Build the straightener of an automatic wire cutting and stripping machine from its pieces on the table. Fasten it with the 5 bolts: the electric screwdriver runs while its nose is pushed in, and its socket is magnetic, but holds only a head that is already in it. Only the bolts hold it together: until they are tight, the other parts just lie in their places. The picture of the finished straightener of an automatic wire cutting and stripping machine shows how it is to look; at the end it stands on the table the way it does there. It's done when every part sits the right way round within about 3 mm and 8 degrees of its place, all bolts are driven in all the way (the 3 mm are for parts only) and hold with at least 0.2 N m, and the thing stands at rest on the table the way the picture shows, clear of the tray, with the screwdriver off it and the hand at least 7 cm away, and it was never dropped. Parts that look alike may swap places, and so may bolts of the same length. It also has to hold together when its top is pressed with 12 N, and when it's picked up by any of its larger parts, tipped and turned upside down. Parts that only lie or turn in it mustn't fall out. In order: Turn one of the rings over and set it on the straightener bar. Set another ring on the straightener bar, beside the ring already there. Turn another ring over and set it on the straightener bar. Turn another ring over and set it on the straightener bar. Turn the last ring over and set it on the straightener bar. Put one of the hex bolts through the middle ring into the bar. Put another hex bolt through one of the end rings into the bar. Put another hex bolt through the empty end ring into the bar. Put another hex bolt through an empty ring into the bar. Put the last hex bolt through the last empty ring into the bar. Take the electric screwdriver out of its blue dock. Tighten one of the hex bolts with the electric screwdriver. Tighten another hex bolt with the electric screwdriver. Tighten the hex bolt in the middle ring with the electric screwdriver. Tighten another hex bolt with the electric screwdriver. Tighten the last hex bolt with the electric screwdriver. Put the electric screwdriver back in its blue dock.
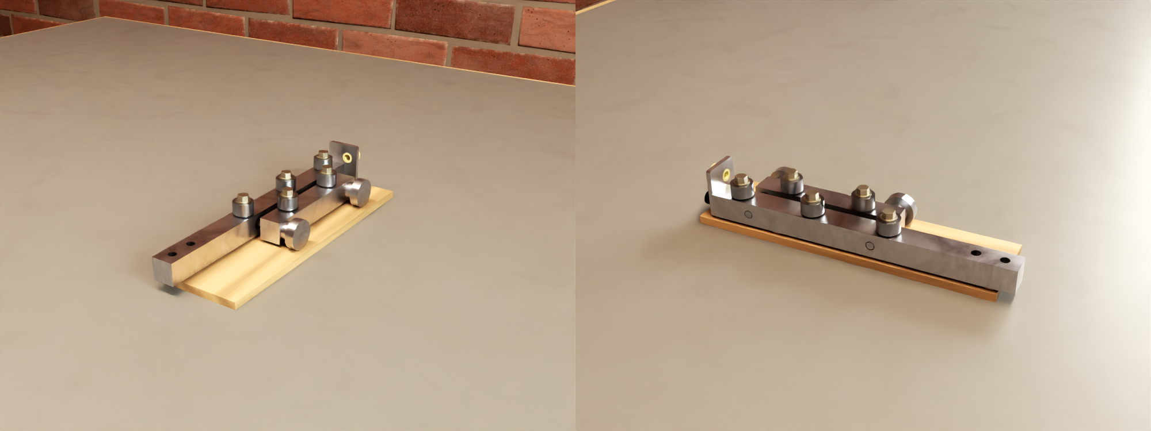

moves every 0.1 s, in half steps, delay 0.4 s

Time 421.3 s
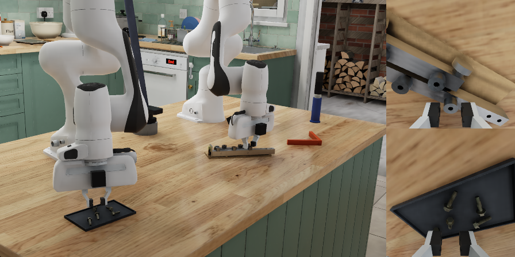C516 R444629520506598483594500534020e428487584 L553628646499600500574500568024e529492719

R500518500
R503512500
hold
R500502500
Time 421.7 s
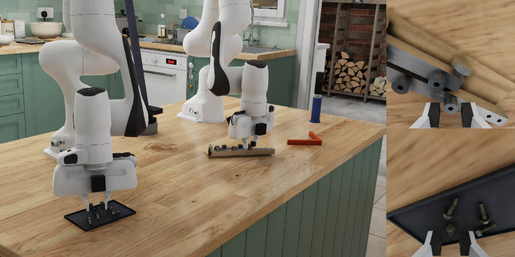C516 R444633519506598483594500534020e429490580 L553628646499600500574500568024e529492719

hold
R500500500500500500480
R500500500
hold
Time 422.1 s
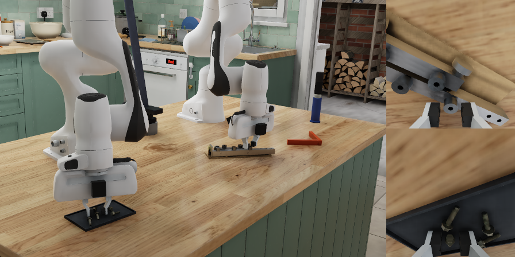C516 R444635520506598483594500534020e429492579 L553628646499600500574500568024e529492719

hold
hold
hold
hold
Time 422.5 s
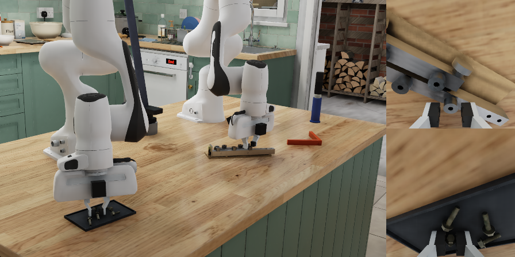C516 R444635519506598483594500534011e429492579 L553628646499600500574500568024e529492719

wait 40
R500492500 L500494500
R500482500 L500484500
R501470502 L503468500
R505466506 L505456503502500499538
R514462517504498502500 L513446510
R523462530510494503500 L522442516
R535464549515490506500 L534442521500498500500
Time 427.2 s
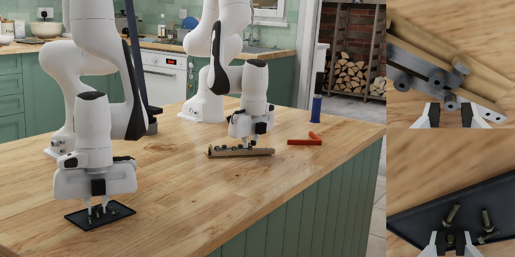C516 R444633520506598483594500534011e428489582 L553626646499600500574500568024e529490721

R542468564519488508500 L544444527
R553476578521486511500 L554448537
R558482584524484512500 L563448545500498500500
R563482590525482513500 L572452556
